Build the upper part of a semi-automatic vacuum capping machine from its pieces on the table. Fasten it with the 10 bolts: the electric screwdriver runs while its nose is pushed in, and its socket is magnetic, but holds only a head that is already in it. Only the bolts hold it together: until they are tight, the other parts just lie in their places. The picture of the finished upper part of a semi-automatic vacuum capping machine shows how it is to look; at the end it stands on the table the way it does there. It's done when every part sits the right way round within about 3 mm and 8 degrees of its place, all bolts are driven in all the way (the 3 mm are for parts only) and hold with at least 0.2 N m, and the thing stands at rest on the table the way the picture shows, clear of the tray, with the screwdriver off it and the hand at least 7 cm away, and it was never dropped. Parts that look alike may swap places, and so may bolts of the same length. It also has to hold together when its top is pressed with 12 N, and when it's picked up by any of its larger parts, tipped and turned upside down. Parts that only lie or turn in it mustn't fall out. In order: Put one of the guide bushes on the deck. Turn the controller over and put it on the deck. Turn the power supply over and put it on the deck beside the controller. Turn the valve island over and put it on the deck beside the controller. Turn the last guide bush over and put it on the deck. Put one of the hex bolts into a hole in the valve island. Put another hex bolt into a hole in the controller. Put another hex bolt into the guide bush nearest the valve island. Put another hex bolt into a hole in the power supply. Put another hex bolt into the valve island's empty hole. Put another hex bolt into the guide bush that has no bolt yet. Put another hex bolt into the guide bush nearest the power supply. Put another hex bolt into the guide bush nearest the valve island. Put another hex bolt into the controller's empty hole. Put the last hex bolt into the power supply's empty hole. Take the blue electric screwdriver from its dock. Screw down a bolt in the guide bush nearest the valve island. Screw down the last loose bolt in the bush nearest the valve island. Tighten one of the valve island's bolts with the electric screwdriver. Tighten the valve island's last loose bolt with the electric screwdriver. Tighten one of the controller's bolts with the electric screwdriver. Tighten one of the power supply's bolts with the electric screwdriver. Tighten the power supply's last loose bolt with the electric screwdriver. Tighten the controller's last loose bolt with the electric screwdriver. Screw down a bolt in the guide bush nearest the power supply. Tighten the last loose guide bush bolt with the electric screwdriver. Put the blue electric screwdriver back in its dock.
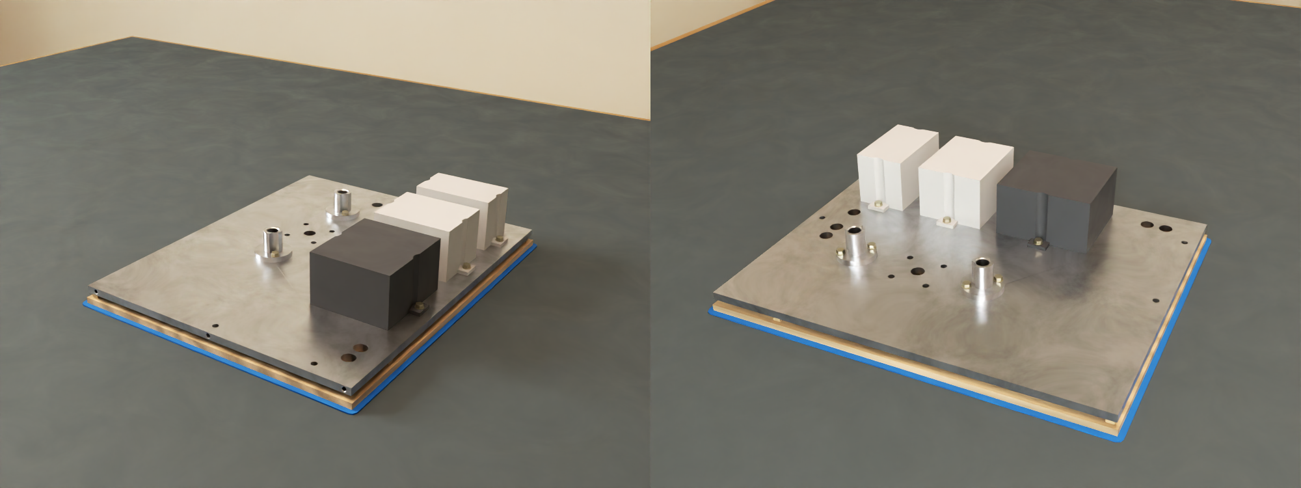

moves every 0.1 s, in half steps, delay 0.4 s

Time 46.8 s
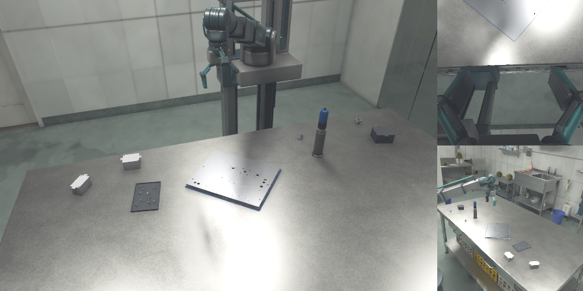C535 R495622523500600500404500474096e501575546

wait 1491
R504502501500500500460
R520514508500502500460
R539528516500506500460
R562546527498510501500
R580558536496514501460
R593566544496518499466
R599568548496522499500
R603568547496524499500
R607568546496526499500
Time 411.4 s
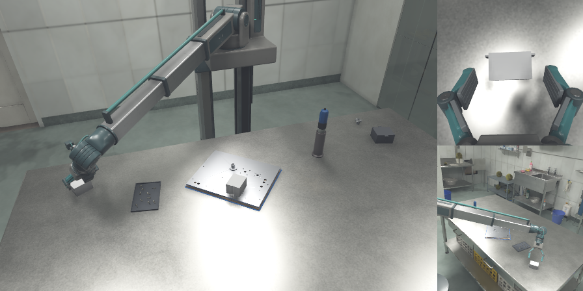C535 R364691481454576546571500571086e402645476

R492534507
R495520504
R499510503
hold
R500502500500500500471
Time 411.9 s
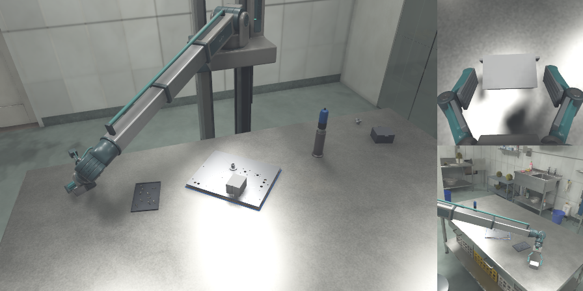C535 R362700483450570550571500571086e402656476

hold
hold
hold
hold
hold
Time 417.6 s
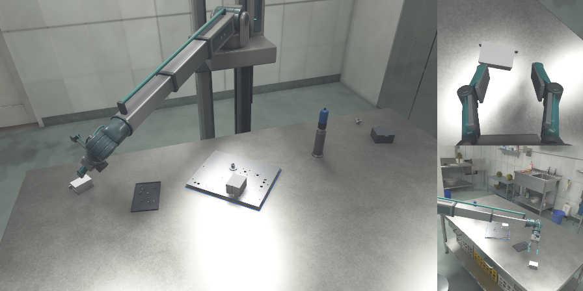C535 R378678481447572545548482586057e420633479

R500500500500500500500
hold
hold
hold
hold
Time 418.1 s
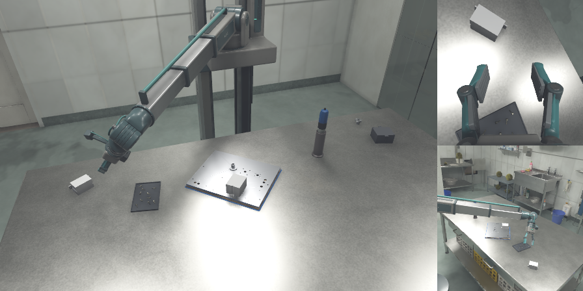C535 R397671480446573541520464591057e436627480

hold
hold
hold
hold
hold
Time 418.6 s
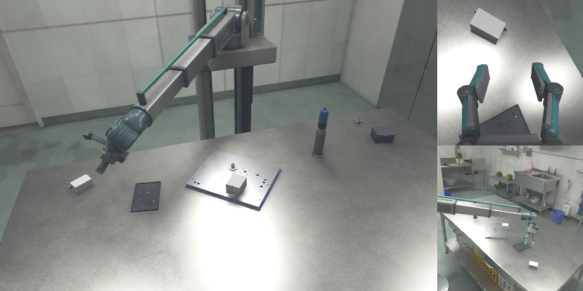C535 R392672480446573542528469591057e431629480

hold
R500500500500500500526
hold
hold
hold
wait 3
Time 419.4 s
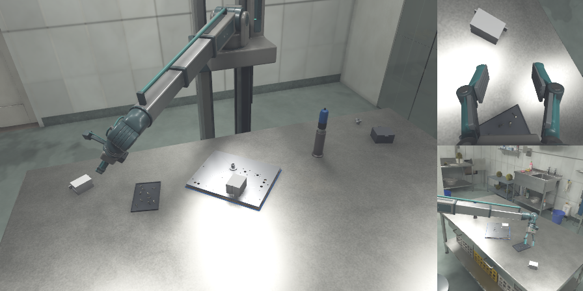C535 R392673480446573542528469591070e431629480

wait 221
R495502504501496496503
R484506510501492489500
R474508515500484481500
R465510521500476475500
R463512521500470470500
R463512521500468468500
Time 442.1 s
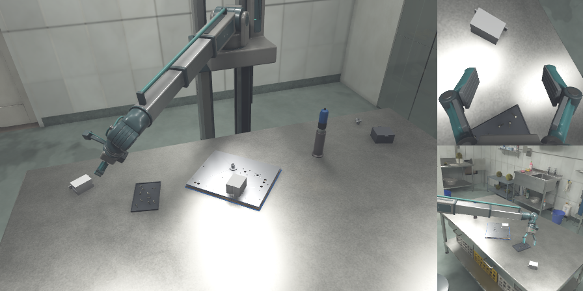C535 R391673481447574541526468591086e430628481

R465512521498466469500
R464510519496464470500
R466510518495462472500
R465510516493462473500
R468512517492462475500
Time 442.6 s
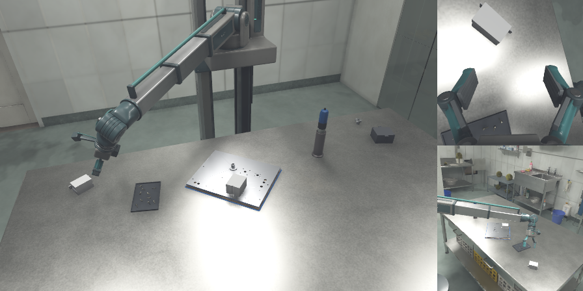C535 R383675485456584532501465594086e419626490

R468510517490462476500
R470510517488460479500
R469510519489460480500
R469510519488460483500
R467510520486460484500
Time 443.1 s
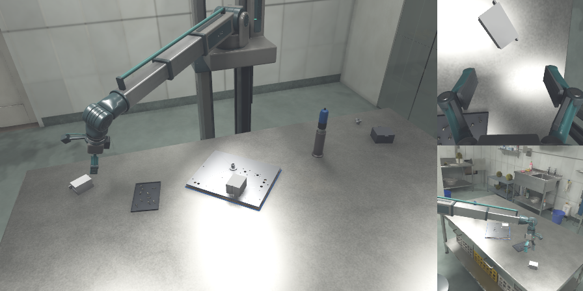C535 R377678488466593516469472591086e408623501

R468510517483458487500
R466510518483458489500
R466510518482458491500
R464510519481458494500
R464510519480458496500
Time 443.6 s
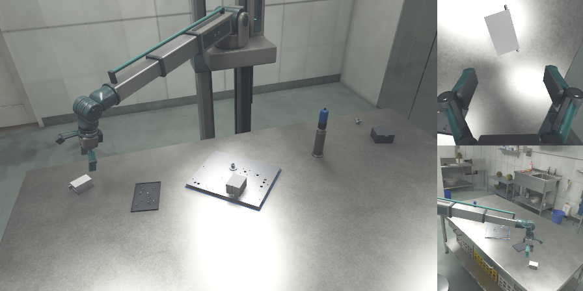C535 R370680492476597499441486580086e398623514

R462510519478460499500
R460510520477460501500
R457510523476460504500
R453512524477462506500
R452512527475464508500
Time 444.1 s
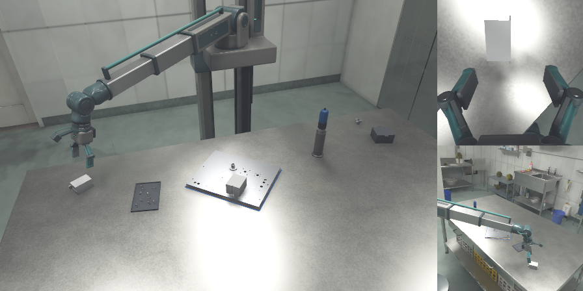C535 R363682496483597480420498559086e388625527

R453514524478468510500
R457512523480474511500
R462510519485480512500
R470506517488486508500
R479504513
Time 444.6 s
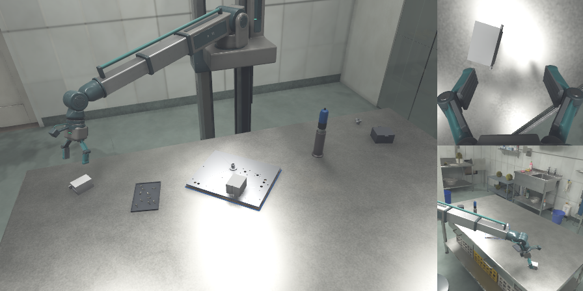C535 R353684501487591460407503536086e378630542

R490502508497496503500
hold
hold
hold
hold
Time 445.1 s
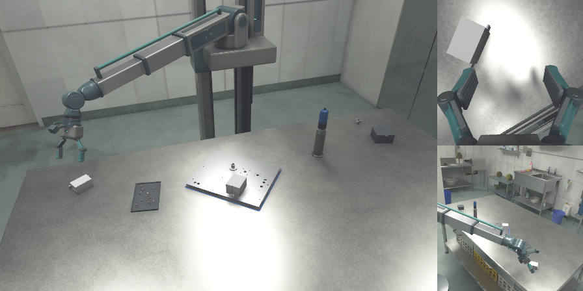C535 R347686505487587452403500526086e373633549

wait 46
R501500497501502497500
R506502492504508494500
R513502483509518490500
R520502478514528487500
R521502476516536484500
R520502478518542485500
R518502479519544487500
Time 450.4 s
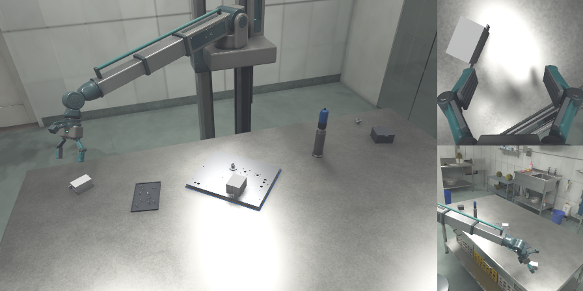C535 R348686504487587453404501528086e373633547

R517502477518544490500
R516500478518546492500
R516498480517546494500
R517498481516546497500
R517498481515546499500
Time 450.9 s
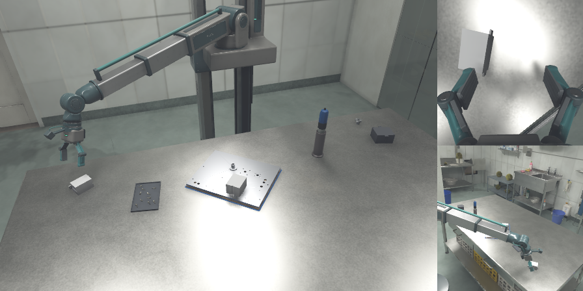C535 R352686499486594468415505553086e378630535

R517500481515546501500
R515500482513546502500
R515500482514546504500
R514500485513548506500
R514500485511548509500
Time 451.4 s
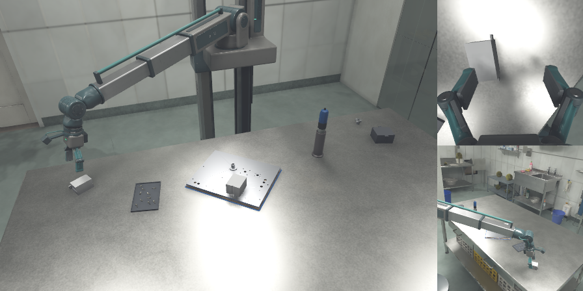C535 R355686495481597484437500578086e383628522

R513502483510546511500
R511502483509546514500
R511502483510546516500
R511502483508546516500
R511502483508544518500
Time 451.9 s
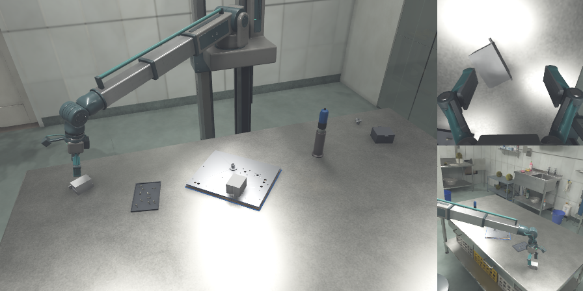C535 R358686491475597500467491594086e388629510

R513502483507544519500
R515502482505544521500
R514502485504544524500
R514502485502542525500
R511504483503540527500
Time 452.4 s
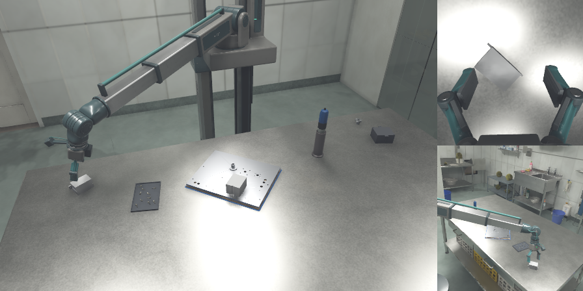C535 R361686488467593516500483599086e394631499

R509508484501540527500
R509512484502540529500
R506516487502540529500
R502520493502538529500
R499524498500536532500
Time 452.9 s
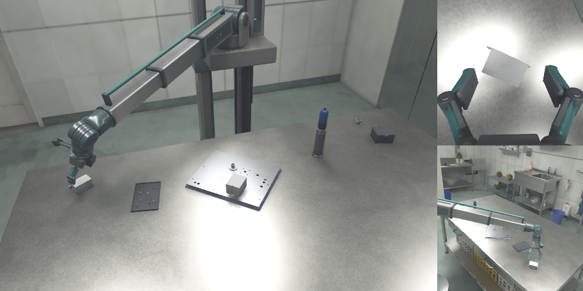C535 R363687485458586529533484593086e400636489

R498530501500534532500
R494544506500528525500
R487556513500518517500
R484558516
R484548516
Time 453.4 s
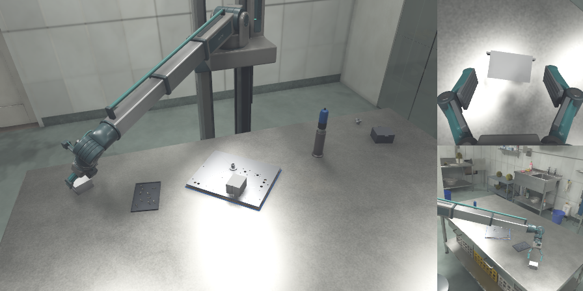C535 R364691483451576542560494580086e404645480

R491532510
hold
hold
R500500500500500500471
hold
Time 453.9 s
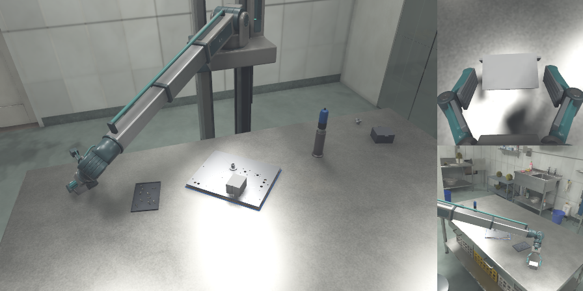C535 R362701485448571548568500573086e403656480

hold
hold
hold
hold
hold
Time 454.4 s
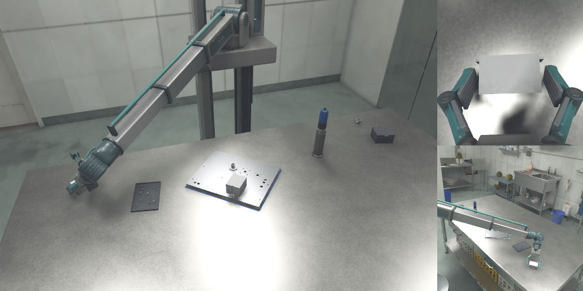C535 R362702486448571548568500573074e403657480

hold
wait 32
R502480499
R504452499501498497500
R516422497502490495500
R532404495507482489500
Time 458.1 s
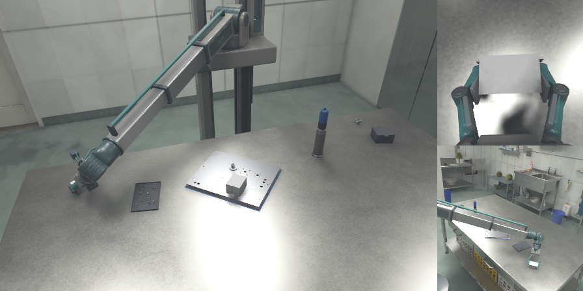C535 R362702486448571548568500573065e403657480

R557404493512472485500
R575410491516466484500
R590428490519462483500
R597440486521460482500
R597452488523460481500
